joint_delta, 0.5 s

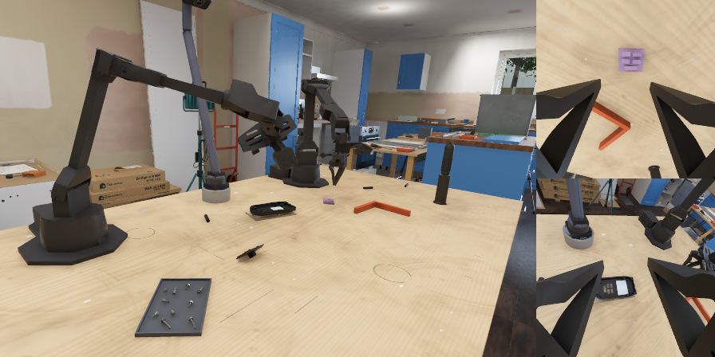R joints 44 19 85 62 84 49, 254 -35 224, -62 62 -48, 46 78 42, 50. L joints 37 -2 119 0 62 67, 315 282 88, 1 0 -100, -51 86 0, 56. Camera 836 -689 337, -64 74 -23, 75 66 4

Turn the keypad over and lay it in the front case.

R450453708803379472500 L489520546501436511500
